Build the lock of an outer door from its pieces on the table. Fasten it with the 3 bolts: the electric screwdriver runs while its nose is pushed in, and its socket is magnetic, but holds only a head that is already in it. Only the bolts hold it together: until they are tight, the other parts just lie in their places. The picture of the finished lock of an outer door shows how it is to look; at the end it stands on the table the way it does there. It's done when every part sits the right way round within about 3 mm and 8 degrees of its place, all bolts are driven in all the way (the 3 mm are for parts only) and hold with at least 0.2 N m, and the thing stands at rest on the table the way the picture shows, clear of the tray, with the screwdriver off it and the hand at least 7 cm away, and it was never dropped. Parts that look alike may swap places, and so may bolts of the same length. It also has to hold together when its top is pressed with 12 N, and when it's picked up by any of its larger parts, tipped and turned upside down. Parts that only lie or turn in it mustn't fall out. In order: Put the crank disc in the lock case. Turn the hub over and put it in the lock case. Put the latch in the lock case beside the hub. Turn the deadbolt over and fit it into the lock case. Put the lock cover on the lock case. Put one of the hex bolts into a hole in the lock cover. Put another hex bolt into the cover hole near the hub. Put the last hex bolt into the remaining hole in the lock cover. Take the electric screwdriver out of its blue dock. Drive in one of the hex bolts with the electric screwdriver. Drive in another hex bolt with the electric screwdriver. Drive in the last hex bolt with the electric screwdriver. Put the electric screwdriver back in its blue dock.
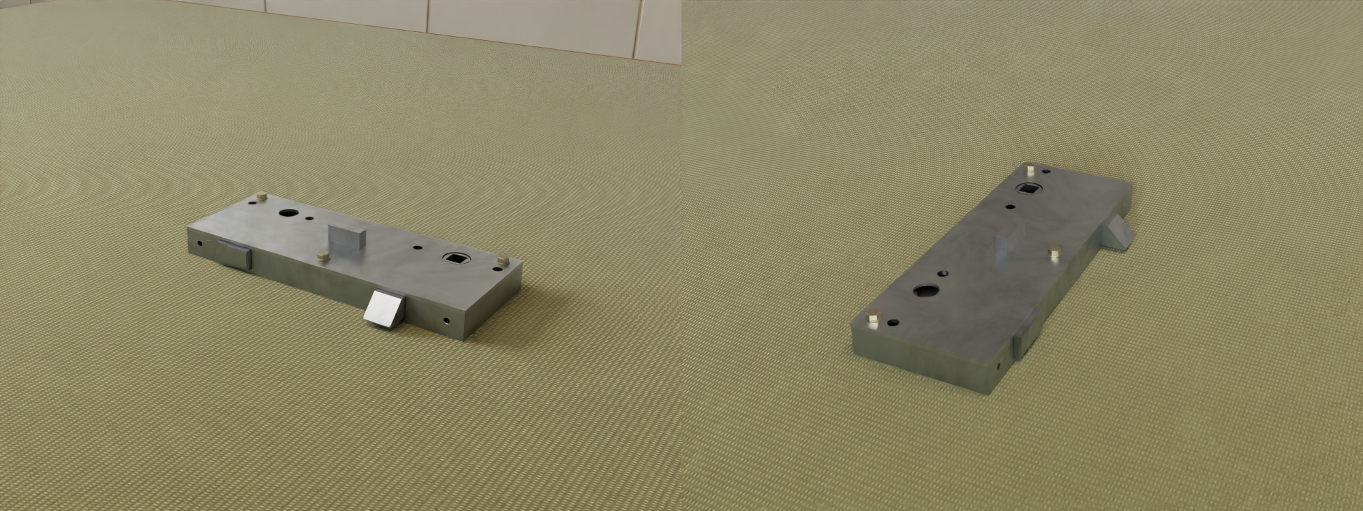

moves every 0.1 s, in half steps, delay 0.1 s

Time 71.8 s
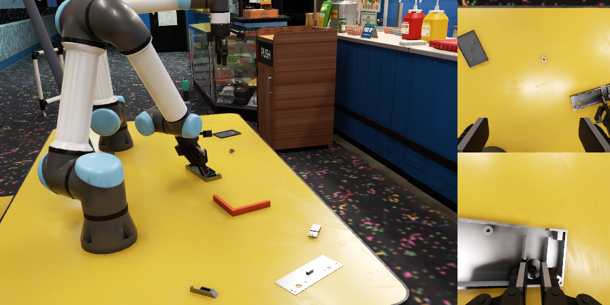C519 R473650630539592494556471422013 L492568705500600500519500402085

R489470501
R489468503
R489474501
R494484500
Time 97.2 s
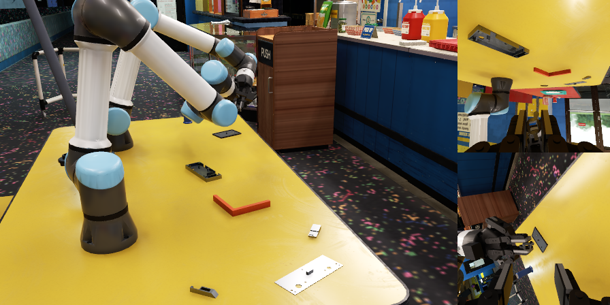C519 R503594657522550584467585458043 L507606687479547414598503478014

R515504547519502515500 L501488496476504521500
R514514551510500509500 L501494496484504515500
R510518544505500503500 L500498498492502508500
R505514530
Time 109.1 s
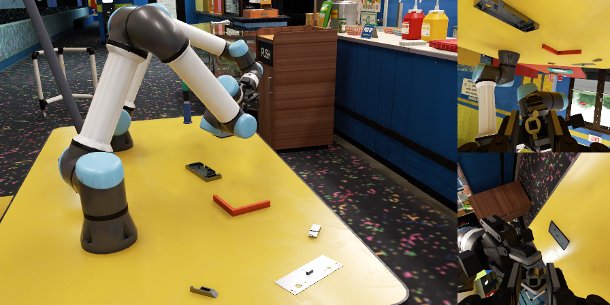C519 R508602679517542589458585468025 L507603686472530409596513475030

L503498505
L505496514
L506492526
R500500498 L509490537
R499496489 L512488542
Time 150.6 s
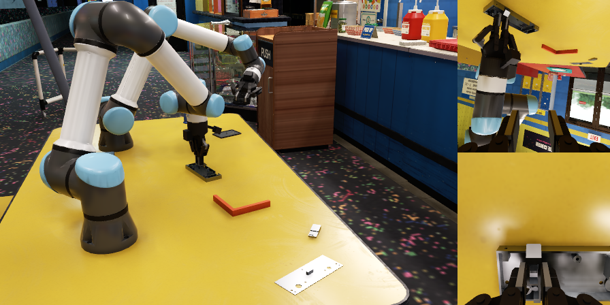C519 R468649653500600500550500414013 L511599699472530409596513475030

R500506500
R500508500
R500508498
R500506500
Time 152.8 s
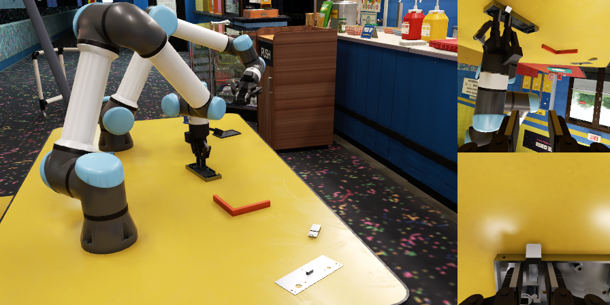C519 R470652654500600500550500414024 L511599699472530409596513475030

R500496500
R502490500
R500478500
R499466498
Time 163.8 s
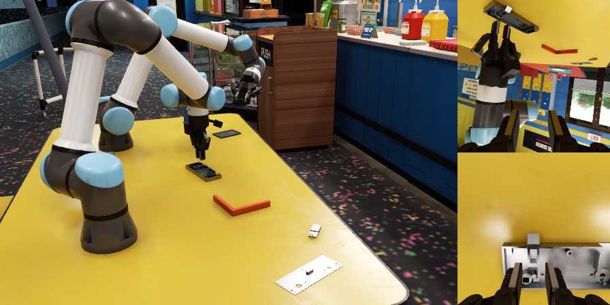C519 R470644654500600500550500414024 L511599699472530409596513475030

R506474493
R517464482498498500500
R530464462495494503500
R545472443490490506500
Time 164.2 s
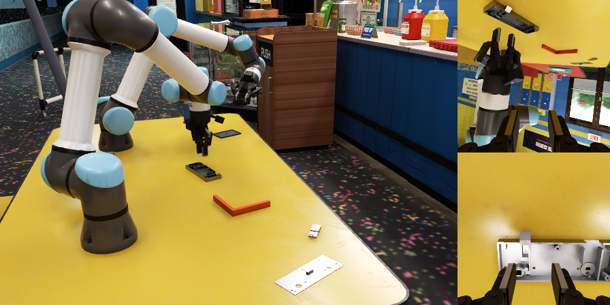C519 R472638651500600499551499414037 L511599699472530409596513475030

R559482430488488507500
R563490423486488507500
R560492416484488506500
R561492412483486508500
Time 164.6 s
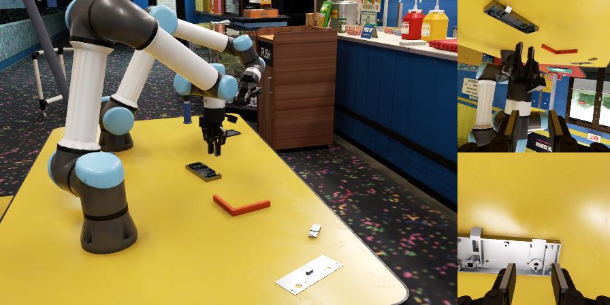C519 R485634635496599490559495419037 L511599699472530409596513475029

R562492410485486509500
R563492413485488509500
R564490417485488509500
R561490421485486509500
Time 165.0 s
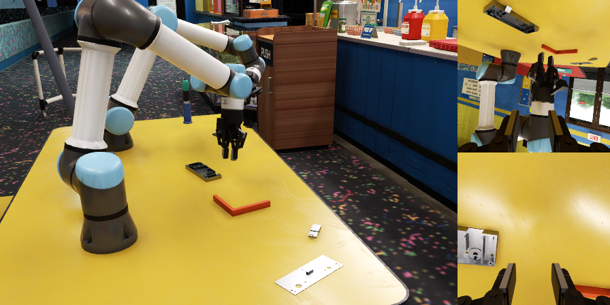C519 R498632616491598480567491426037 L511599699472530409596513475030

R558492418485486509500
R557498415485488511500
R559500414485488511500
R564502411485486511500
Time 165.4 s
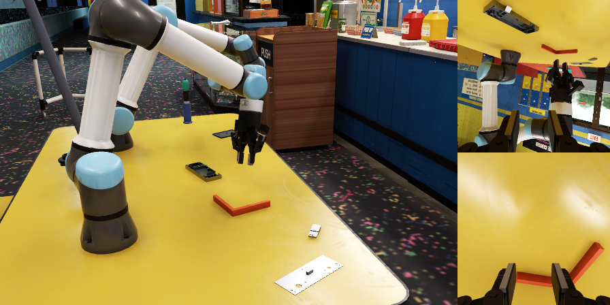C519 R511631598486594470574490434037 L511599699472530409596513475030

R565504413485486509500
R565508413485488511500
R563508415487488511500
R563510413487488511500
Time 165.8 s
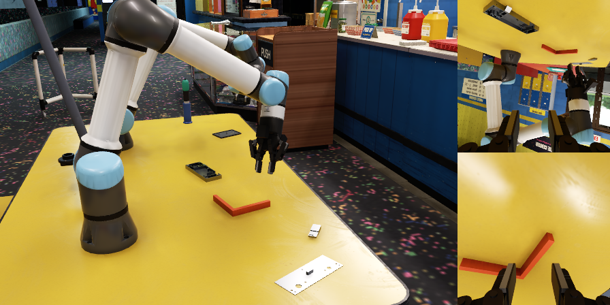C519 R525632579482589459581491442037 L511599699472530409596513475029

R563510413487488511500
R562510417487488511500
R564508417487488511500
R562508417486488513500
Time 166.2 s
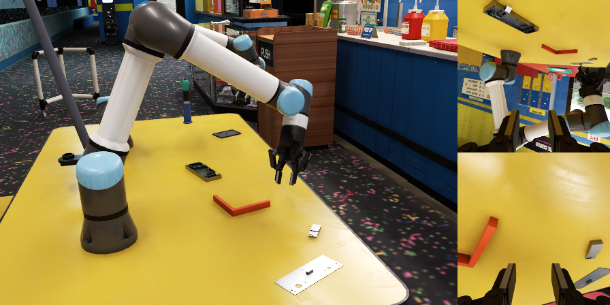C519 R539634560478584450587493450037 L511599699472530409596513475030

R562508417486488513500
R558512424489490512500
R553518431489492510500
R543530445492494506500
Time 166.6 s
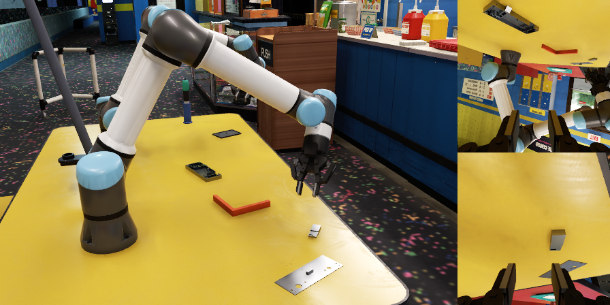C519 R552636543474577442590499457037 L511599699472530409596513475030

R530542464495496503500
R515542481
R506532491
R500516498
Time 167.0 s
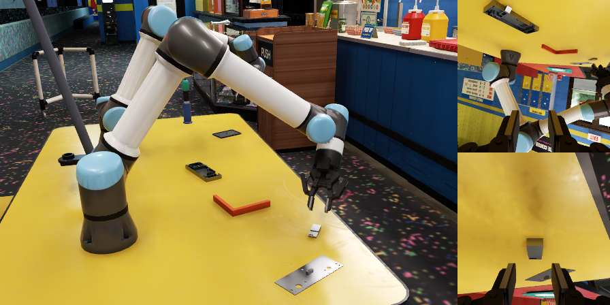C519 R557644535473574439591500459037 L511599699472530409596513475030

hold
R500500500500498500500
hold
hold
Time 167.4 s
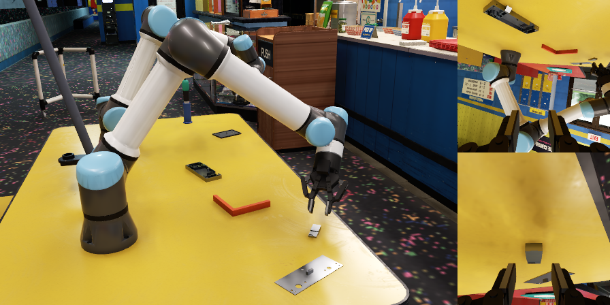C519 R557645535473574439592500460037 L511599699472530409596513475030

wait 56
R500502500
R499506498
R496510493
R495516486498500500500
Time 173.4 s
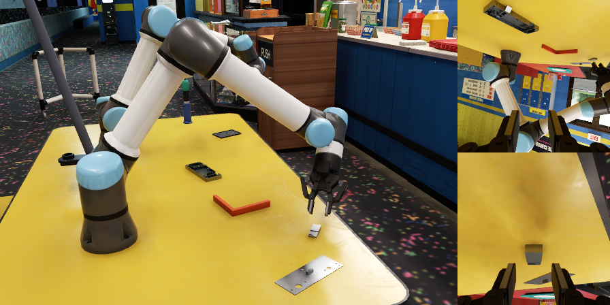C519 R557646535474574439592500460037 L511599699472530409596513475030

R494522484
R492524483498498501500
R494520484
R493516488
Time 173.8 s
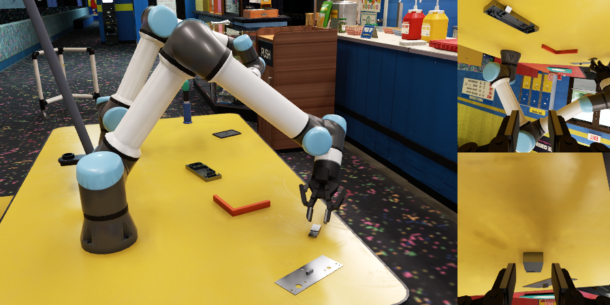C519 R556650531474573437592499461037 L511599699472530409596513475030

R494512490
R496510491
R498508493
R499504496
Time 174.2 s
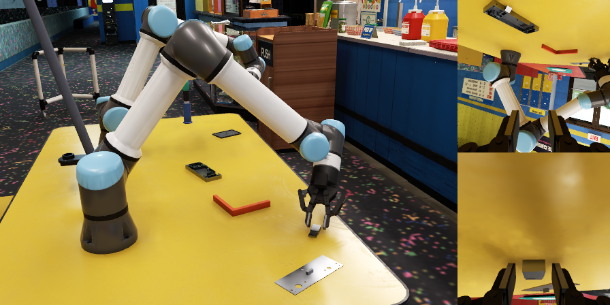C519 R555653529474573437592499461037 L511599699472530409596513475030

hold
hold
R497504495498500500463
hold
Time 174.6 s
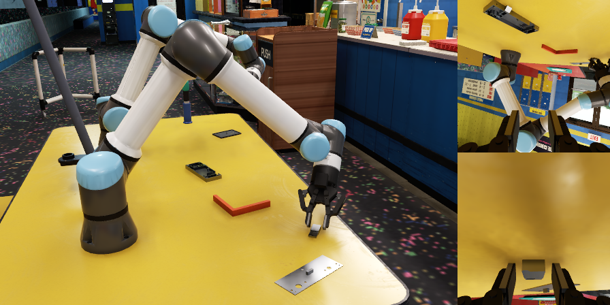C519 R555653529473573438592499460037 L511599699472530409596513475030

R499506498
hold
hold
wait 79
R499504498 L499500498499500498508
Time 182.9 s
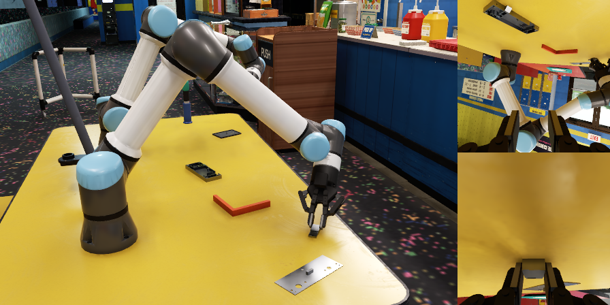C519 R554653529473573437592499460021 L511599699472530409596513475030

R498496500 L497500495498502493500
R495482503 L495498488499502489500
R493458511 L493498478497502479500
R489444520503500503500 L493498469495504470500
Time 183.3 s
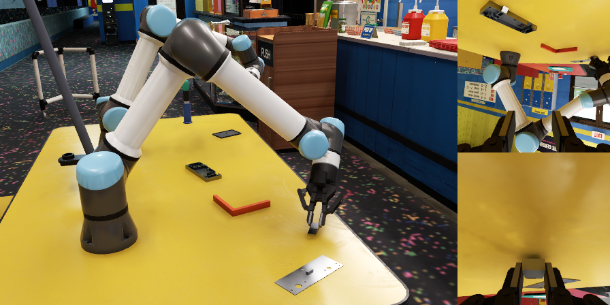C519 R554650530474573437592499461021 L510599697473530409596507473038

R483442527508502508500 L492500465494504467500
R478452531511504513500 L490498465492504465500
R476462539518504519500 L490496465495504464500
R472472545525506525500 L491496463495504464500
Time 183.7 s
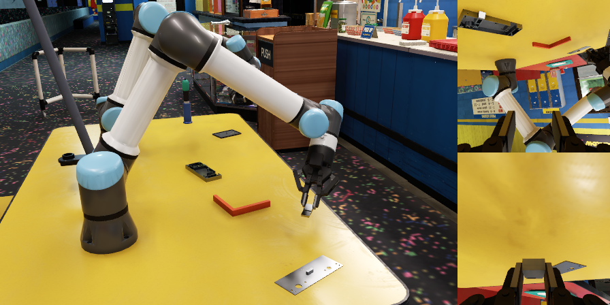C519 R550639536468575442591507460021 L508599689477532408593480470038

R472476546526506527500 L491496463495504464500
R469480548528506528500 L490498465497504464500
R467480549530506526500 L492496465497504462500
R467482549531506524500 L492498465497504462500
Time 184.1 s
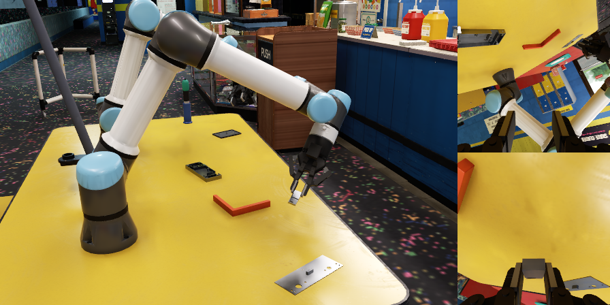C519 R543634546452578459586532461021 L506598681483534407583455468038

R467482549531506524500 L492500467497504464500
R467482549531506522500 L490500467497504464500
R469480550534508521500 L490498467499504465500
R471480550534508521500 L490498465499504465500
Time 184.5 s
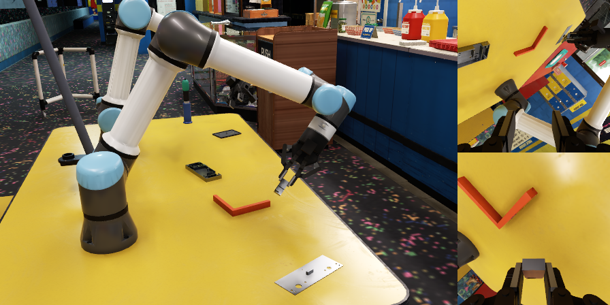C519 R536630557439576478578554468021 L505598673489535407566433466038

R471478550534506521500 L490500465499504463500
R471480550534506519500 L490504465501506463500
R471480550537508518500 L488506464501506463500
R469484548535508517500 L490508467501504465500
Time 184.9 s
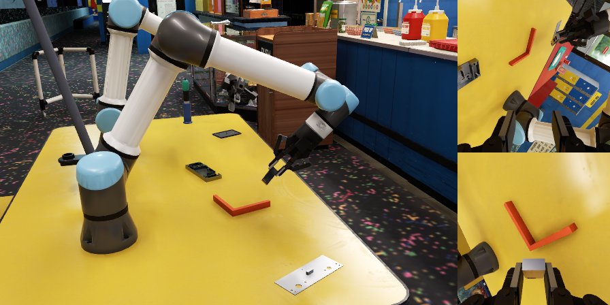C519 R529625567428570499569570481021 L503599666494538407543417464038

R467488549535510515500 L490510465501506463500
R467490549536510513500 L492512465501506463500
R467492549538510512500 L490514467503506464500
R469492550538510512500 L488514466503506464500
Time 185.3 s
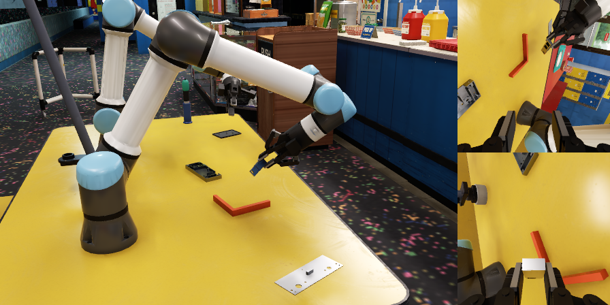C519 R522623578422560520560580497021 L501601658500539408517409462038

R473490551536510511500 L490514465503506464500
R475488551535512509500 L491512463503506466500
R473490551537512509500 L488512464503506466500
R473494549537514507500 L487512468503506464500
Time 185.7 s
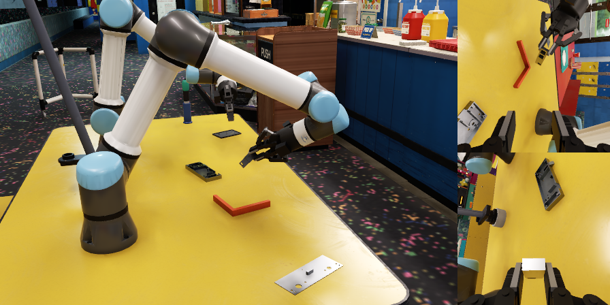C519 R516621589421546540555582514021 L499604650506541409490409459038

R471496548537514507500 L490512466505506464500
R471494550536516505500 L491512463505506464500
R471494548536516505500 L490512465505508464500
R472492546534516504500 L492512465505508464500
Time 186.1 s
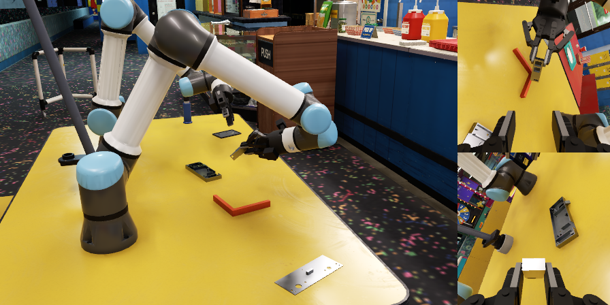C519 R509619600424529558554578531021 L496606642513542410464418456038

R472494545532516502500 L493514463506508468500
R475494543531516502500 L496520460504506474500
R481496532522512502500 L501522455502504484500
R491496520514508501500 L504524452500502492500
